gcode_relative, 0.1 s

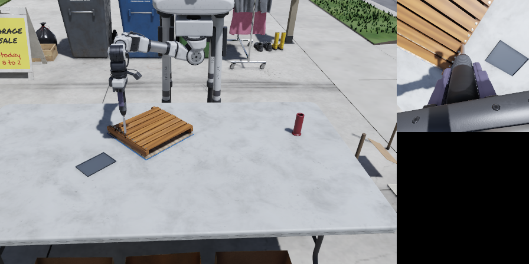R 698 -342 996, 0 0 -100, 100 -4 0, 34. Base. Camera 2082 -106 1727, -84 7 -54, 6 100 2

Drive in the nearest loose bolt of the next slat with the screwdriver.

G91 G1 X-1.3 Y-1.1 Z0.0 A0.0 B0.0 C0.0 S20.4
